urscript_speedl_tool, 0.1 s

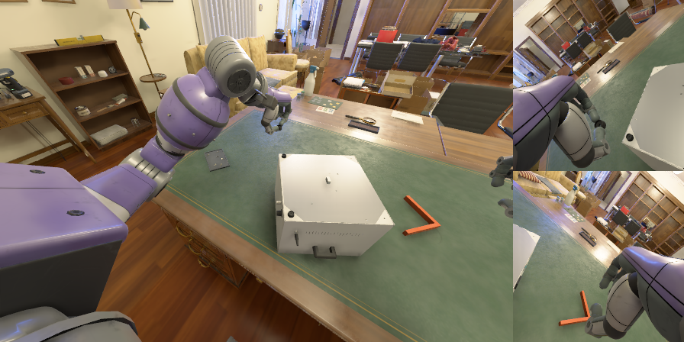R 428 245 188, 10 98 17, 37 -20 91, 15, tips 17 26 107, 17 68 108, 7 43 74, -10 40 66. L 59 245 421, 11 98 17, -67 20 -72, 4, tips 18 -33 106, 18 -59 108, 6 -45 64, -10 -42 57. Base. Head 32 44. Camera 556, 0 70 72, 100 0 0

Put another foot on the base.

speedl(in_tool([0.000, 0.000, 0.000, 0.00, 0.00, 0.00]), a=5) # right
rq_move(215) # right
set_thumb([0.000, 0.000, 0.000]) # right
set_index([0.000, 0.000, 0.000]) # right
set_middle([0.000, 0.000, 0.000]) # right
set_ring([0.000, 0.000, 0.000]) # right
speedl(in_tool([0.000, 0.000, 0.000, 0.00, 0.00, 0.00]), a=5) # left
rq_move(255) # left
set_thumb([0.000, 0.000, 0.000]) # left
set_index([0.000, 0.000, 0.000]) # left
set_middle([0.000, 0.000, 0.000]) # left
set_ring([0.000, 0.000, 0.000]) # left
set_base([0.118, -0.035, -0.01])
set_head([0.00, 0.00])
